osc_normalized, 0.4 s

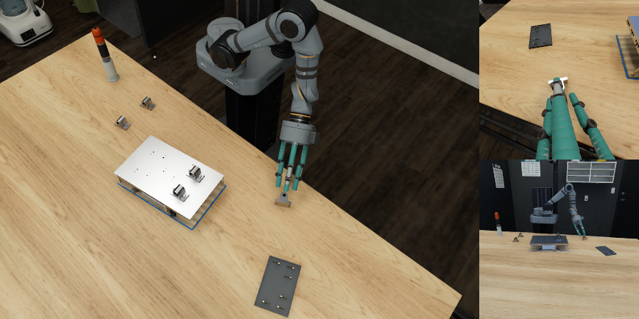R 315 495 49, 67 37 -64, 70 -60 39, 46. Base. Camera 864 793 1080, -42 -38 -83, -67 74 0

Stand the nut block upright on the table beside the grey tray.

[0.008, 0.004, -0.012, 0.000, 0.000, 0.000, 0.29, 0.000, 0.000, 0.000]
